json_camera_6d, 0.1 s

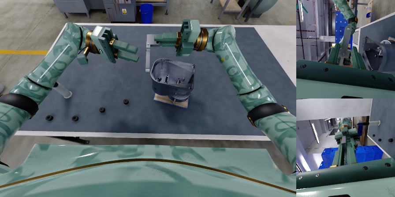R 33 -199 384, -100 -1 2, 2 31 95, 9. L -46 -144 366, 94 32 -10, 0 30 95, 32. Base. Head 1 62. Camera 1354, 0 -46 -89
{"right": {"position": [0.033, -0.199, 0.384], "rotation": [0.017, -0.951, 0.310, 0.016, 0.310, 0.951], "gripper": 0.009}, "left": {"position": [-0.046, -0.144, 0.366], "rotation": [-0.332, 0.900, -0.282, 0.004, 0.301, 0.954], "gripper": 0.032}, "base": [0.000, 0.000, 0.000], "head": [0.020, 1.087]}

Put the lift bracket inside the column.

{"right": {"position": [0.027, -0.198, 0.383], "rotation": [0.018, -0.953, 0.304, 0.007, 0.304, 0.953], "gripper": 0.000}, "left": {"position": [-0.045, -0.144, 0.367], "rotation": [-0.332, 0.900, -0.283, 0.004, 0.301, 0.954], "gripper": 0.032}, "base": [0.000, 0.000, 0.000], "head": [0.020, 1.087]}
